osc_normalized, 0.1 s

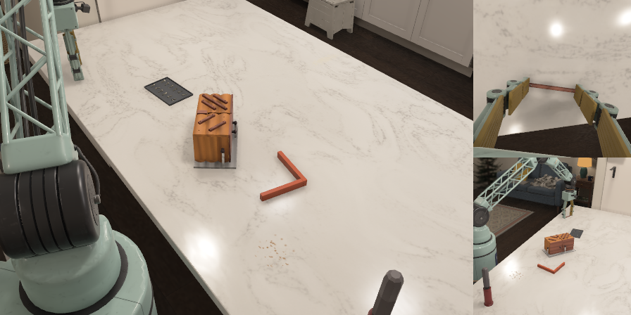R 847 492 22, 0 0 -100, -84 -55 0, 98. Base. Camera -384 -426 822, 73 20 -65, 26 -97 0

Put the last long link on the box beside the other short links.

[0.000, 0.000, 0.013, 0.000, 0.000, 0.000, -0.06, 0.000, 0.000, 0.000]
